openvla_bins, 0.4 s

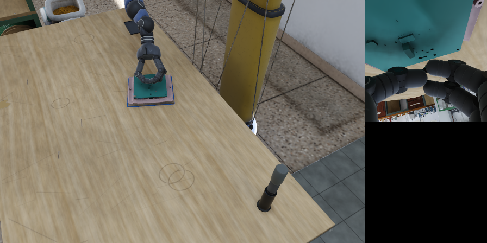R -142 -174 1299, 9 100 1, 96 -8 -28, 0, tips 0 -10 159, 15 9 160, -15 8 160. Base. Camera 1696, 1 -66 -75

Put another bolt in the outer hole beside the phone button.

132 131 125 157 121 126 0 128 128 128 128 128 128 128 128 128 128 128 128
